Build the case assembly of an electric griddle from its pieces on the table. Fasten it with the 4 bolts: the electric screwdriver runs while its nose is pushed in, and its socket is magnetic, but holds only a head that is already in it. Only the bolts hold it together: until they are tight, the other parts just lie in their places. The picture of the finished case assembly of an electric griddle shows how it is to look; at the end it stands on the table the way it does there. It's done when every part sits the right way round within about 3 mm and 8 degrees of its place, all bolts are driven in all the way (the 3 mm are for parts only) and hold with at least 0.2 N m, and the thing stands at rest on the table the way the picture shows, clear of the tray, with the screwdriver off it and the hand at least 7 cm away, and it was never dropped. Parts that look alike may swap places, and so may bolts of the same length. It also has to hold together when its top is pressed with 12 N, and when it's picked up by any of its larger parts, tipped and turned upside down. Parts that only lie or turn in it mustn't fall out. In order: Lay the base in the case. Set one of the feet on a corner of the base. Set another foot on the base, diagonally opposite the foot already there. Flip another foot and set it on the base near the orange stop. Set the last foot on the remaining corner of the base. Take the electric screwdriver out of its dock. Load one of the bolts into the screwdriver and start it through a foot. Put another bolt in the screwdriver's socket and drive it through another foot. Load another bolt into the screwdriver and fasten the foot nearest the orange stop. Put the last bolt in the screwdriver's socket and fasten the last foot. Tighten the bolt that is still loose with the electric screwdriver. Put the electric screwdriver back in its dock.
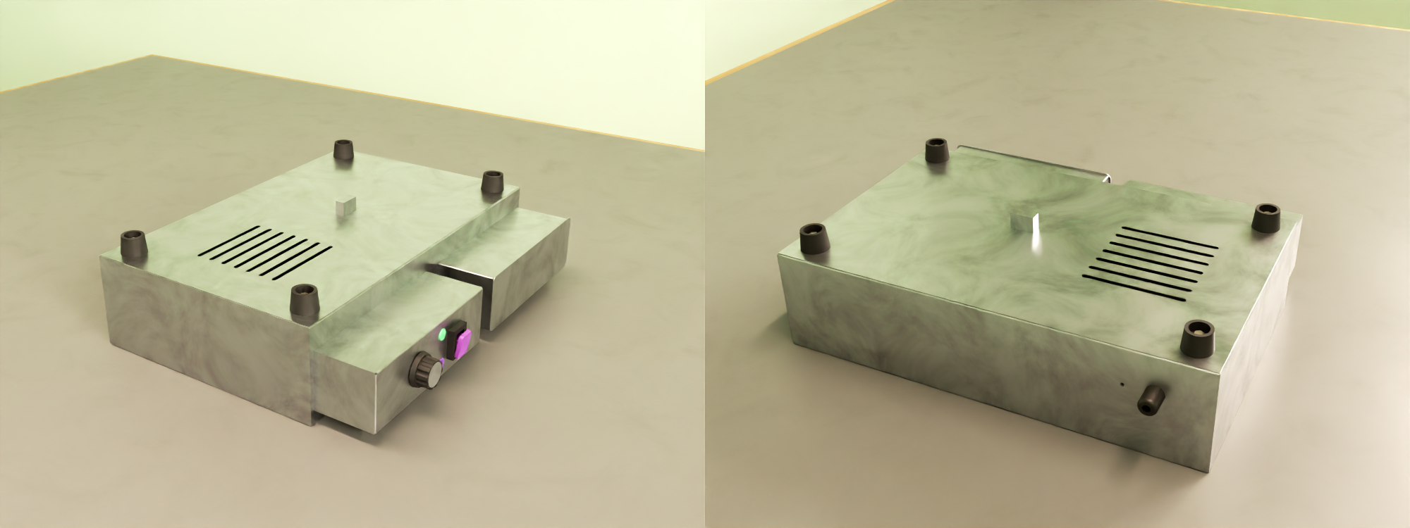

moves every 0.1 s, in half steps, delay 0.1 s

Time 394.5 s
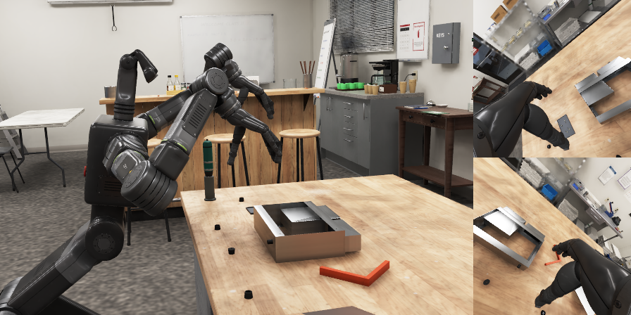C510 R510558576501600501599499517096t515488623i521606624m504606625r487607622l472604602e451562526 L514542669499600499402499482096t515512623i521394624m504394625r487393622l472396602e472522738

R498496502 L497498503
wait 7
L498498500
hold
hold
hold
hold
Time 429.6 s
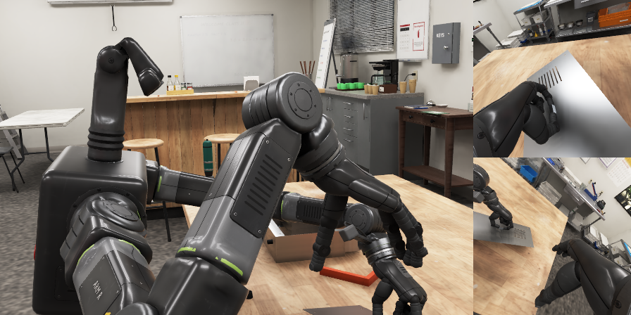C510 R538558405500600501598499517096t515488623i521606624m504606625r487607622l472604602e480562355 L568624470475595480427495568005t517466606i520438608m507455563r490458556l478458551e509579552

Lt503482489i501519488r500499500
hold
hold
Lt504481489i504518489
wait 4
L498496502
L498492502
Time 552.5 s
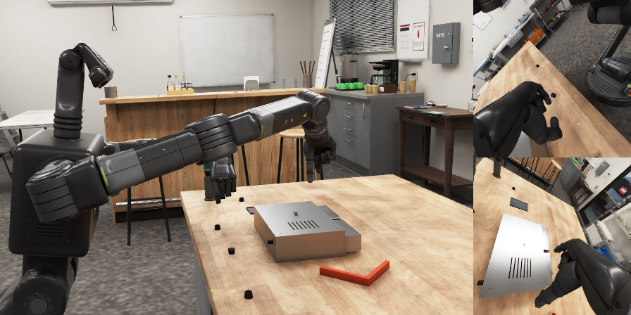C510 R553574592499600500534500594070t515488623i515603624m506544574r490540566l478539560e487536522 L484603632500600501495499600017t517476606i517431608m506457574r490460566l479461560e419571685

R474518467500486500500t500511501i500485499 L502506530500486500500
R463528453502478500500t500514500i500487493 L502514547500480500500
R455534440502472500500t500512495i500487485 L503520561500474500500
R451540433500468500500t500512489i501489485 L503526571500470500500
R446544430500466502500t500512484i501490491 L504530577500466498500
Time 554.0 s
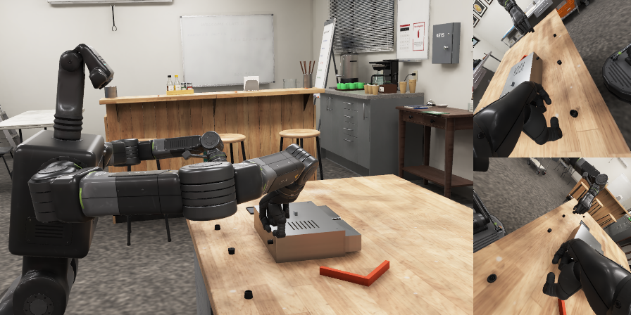C510 R518605545499600500454499589016t517525606i517568608m506544573r490540565l479539559e485553464 L486614659500600500457500590017t517476606i517431608m506457574r490460566l479461560e404570689

R456538440500470500500l500500501
R462530449498476500500
R472522463498482500500
R481512477500488502500
R490504490500494502500
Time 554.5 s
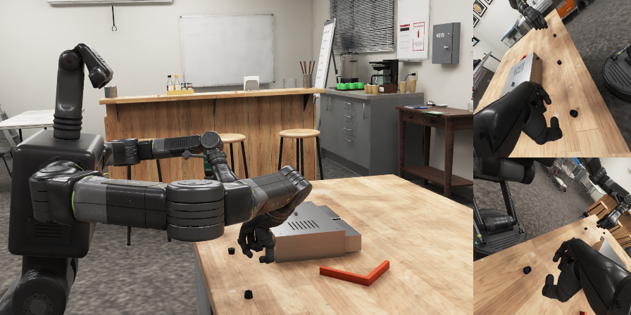C510 R510612535499600500438500578016t517525607i517569608m506543574r490540566l478539560e481556457 L486614659500600500457500590017t517476606i517431608m506457574r490460566l479461560e404569689

hold
hold
R500498498
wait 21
L498502498
L495512497
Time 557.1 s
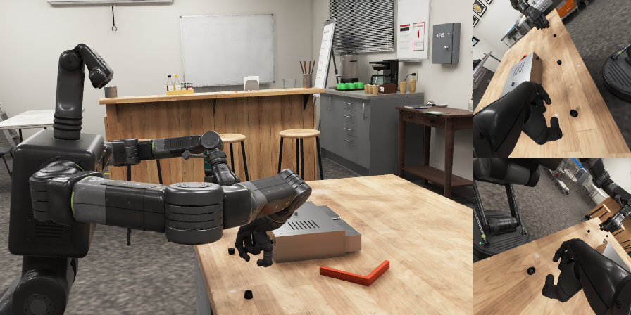C510 R509612534498600500437499577016t517525607i517569608m506543574r490540566l478539560e481556457 L486614659500600500457500590017t517476606i517431608m506457574r490460566l479461560e404569689

L489526496
L482542494
L478552492e482498502
L479556490
L484548491
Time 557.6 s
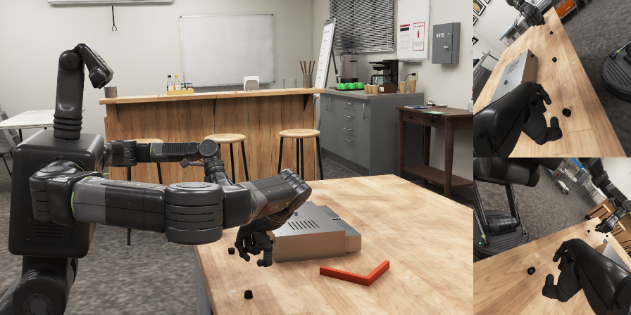C510 R509612534499600500437499577016t517525607i517569608m506543574r490540566l478539560e481556457 L482625657500600500457500590017t517476606i517431608m506457574r490460566l479461560e400570689

L491542494
L495528497
L497518497
L498508498
hold
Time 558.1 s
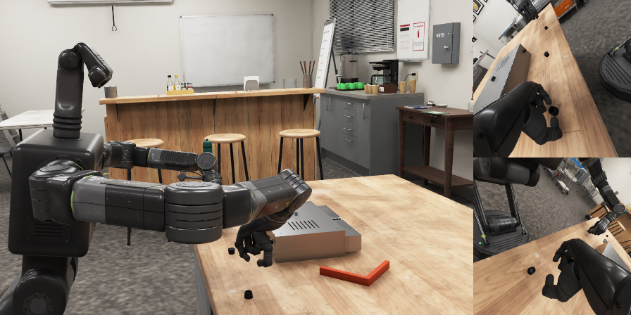C510 R509612534498600500437499577016t517525607i517569608m506543574r490540566l478539560e481556457 L481632657500600500457500590017t517476606i517431608m506457574r490460566l479461560e400571689

L500498498
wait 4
Lt501495500i501505500
Lt500489500i501510500
Lt500498499i500502499r500500499
Lt500498498i500502498m500500498r500500498l500500498
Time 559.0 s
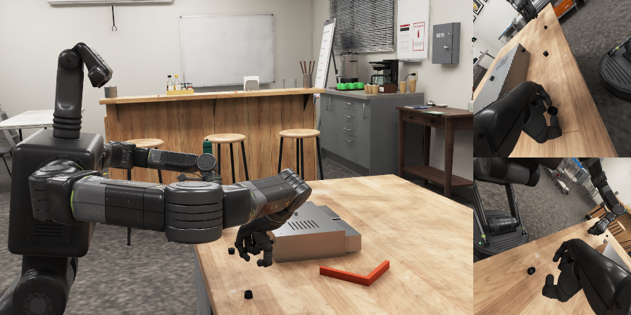C510 R509612534498600500437499577016t517525607i517569608m506543574r490540566l478539560e481556457 L481632657500600500457500590007t517469606i518437608m507457574r490460566l479461560e400572689

Lt501496498i501504497m500500497r500500497l500500497
Lm500500497r500500497l501500497
Lt501496499i501504499m500500497r500500497l501499497
Lt500496499i500505499m500500497r500500497
Lm500500497r500500497l500500498
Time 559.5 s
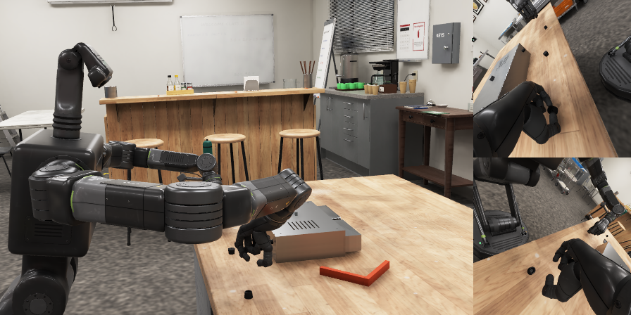C510 R509612534498600500437499577016t517525607i517569608m506543574r490540566l478539560e481556457 L481632657500600500457500590005t518467605i518438607m507457569r490460561l479460555e400572689

Lt500495498i501506498m500500497r500500497l500500498
Lt500494498m500500497l500500498
Lm500500497r500499497l500499498
Lm500500497
Lm500499498l500499499
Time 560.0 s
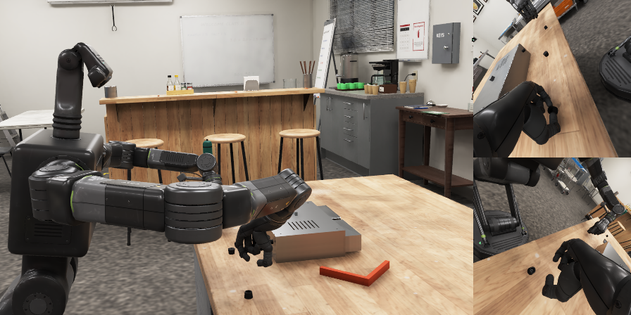C510 R509612534498600500437499577016t517525607i517569608m506543574r490540566l478539560e481556457 L481632657500600500457500590005t518467606i518438607m507457565r490459558l479460552e400571689

Lr499499499l500499499
Lm500499499
Lm500499499r500499499
Lr500498499
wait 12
L498496498
L498492498
L500482500
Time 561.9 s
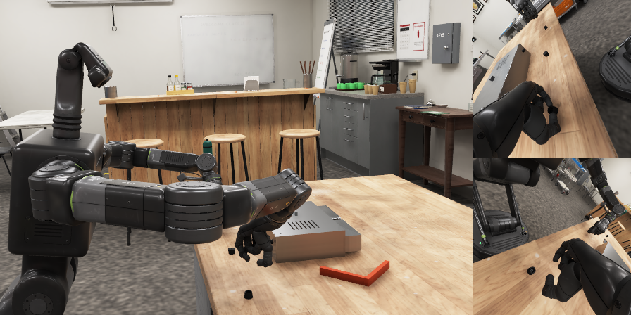C510 R509612534498600500437499577016t517525607i517569608m506543574r490540566l478539560e481556457 L481632657500600500457500590006t517467606i518438607m507455563r490457556l478458551e400571689

L504472499500498500500i501506497
L510458500500494500500
L518448500500490500500
L531436502500486500500
L544432503500482502500
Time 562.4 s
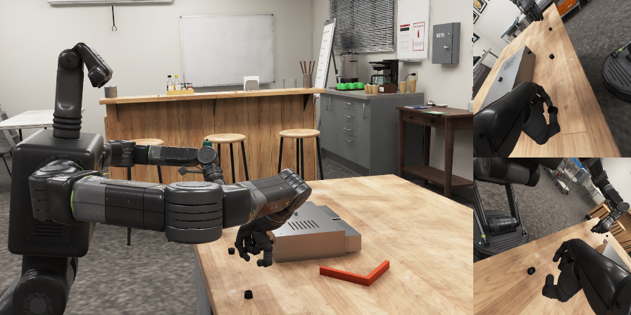C510 R509612534499600500437499577016t517525607i517569608m506543574r490540566l478539560e481556457 L484623657499600500452500588006t517467606i518438607m507455563r490457556l478458551e401570689

L556430502501478504500
L566432502501474504500
L570442503502472502500
L575450505502468502500e560492485
L577462506500468502500
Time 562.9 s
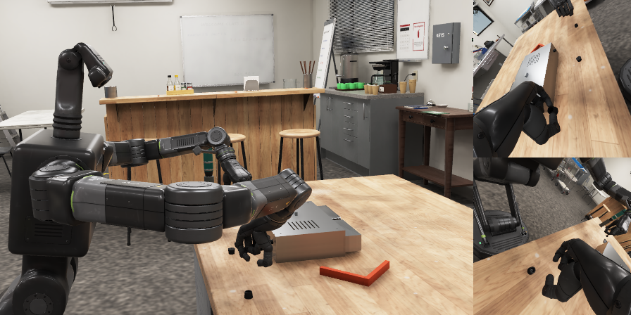C510 R509612534498600500437499577016t517525607i517569608m506543574r490540566l478539560e481556457 L501607658496600500433498574006t517467606i518438607m507455563r490457556l478458551e415570686

L581472507500466502500
L583484507502466502500
L587490506502464502500
L587496506502464500500
L587502506502464498500
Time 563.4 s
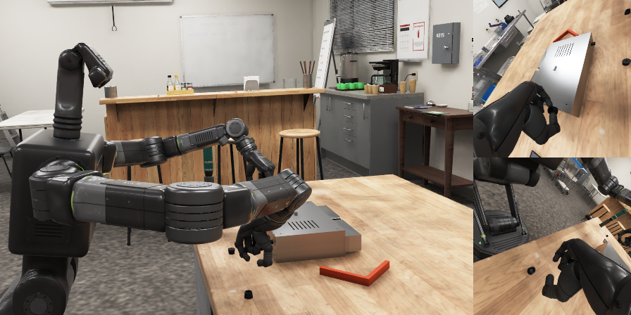C510 R509612534499600500437499577016t517525607i517569608m506543574r490540566l478539560e481556457 L523603660494600499414496550006t517467606i518438607m507455563r490457556l478458551e432569679

L585506506503466497500e561490460
L585506506503466497500
L585502506505466495500
L581500505505466495500
L571502505503470493500
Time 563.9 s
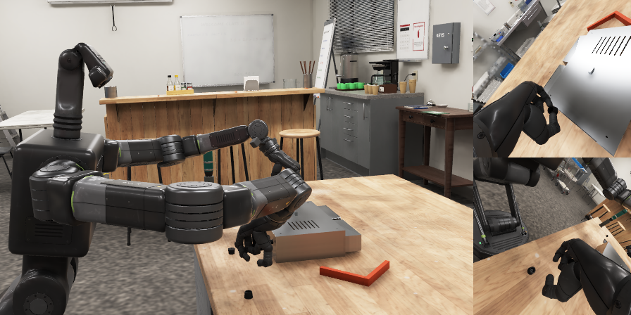C510 R509612534499600500437499577016t517525607i517569608m506543574r490540566l478539560e481556457 L545604662496600499403496522006t517467606i518438607m507455563r490457556l478458551e448566667

L558508504503476493500
L540514504503482495500
L527516502503488497500
L513514501
L504512499502498498500
